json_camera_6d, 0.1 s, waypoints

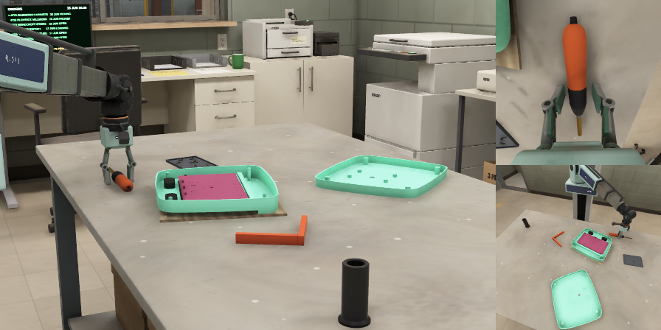R -328 33 1833, 1 97 23, -92 10 -38, 47. Base. Camera 473, -1 -97 -23
{"arm": {"position": [-0.328, 0.033, 1.833], "rotation": [0.398, 0.205, -0.894, -0.917, 0.102, -0.385], "gripper": 0.047}, "base": [0.000, 0.000, 0.000]}

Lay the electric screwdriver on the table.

{"arm": {"position": [-0.328, 0.032, 1.833], "rotation": [0.399, 0.208, -0.893, -0.917, 0.107, -0.384], "gripper": 0.045}, "base": [0.000, 0.001, 0.000]}
